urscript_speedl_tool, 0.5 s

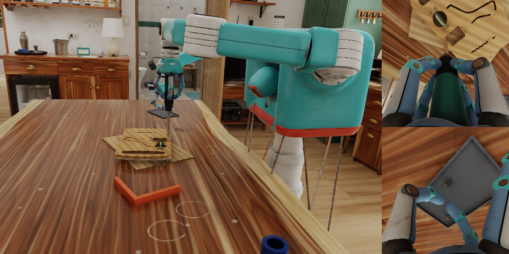R -130 372 1462, -8 99 -9, 80 12 58, 8, tips 0 -10 111, 94 0 110, 0 11 111, -96 0 108. L -64 211 1009, 0 100 -1, -99 -1 -15, 24, tips 0 19 122, 16 0 123, 0 -19 123, -22 0 123. Base. Camera 1166, 1 30 95, 100 -5 0

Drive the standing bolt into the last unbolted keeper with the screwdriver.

speedl(in_tool([0.000, 0.000, 0.000, 0.00, 0.00, 0.00]), a=5) # right
rq_move(240) # right
set_thumb([0.000, 0.000, 0.000]) # right
set_index([0.000, 0.000, 0.000]) # right
set_middle([0.000, 0.000, 0.000]) # right
set_ring([0.000, 0.000, 0.000]) # right
speedl(in_tool([0.000, -0.002, 0.008, 0.00, 0.00, 0.00]), a=5) # left
rq_move(235) # left
set_thumb([0.000, 0.000, 0.000]) # left
set_index([0.000, 0.000, 0.000]) # left
set_middle([0.000, 0.000, 0.000]) # left
set_ring([0.000, 0.000, 0.000]) # left
set_base([0.000, 0.000, 0.000])
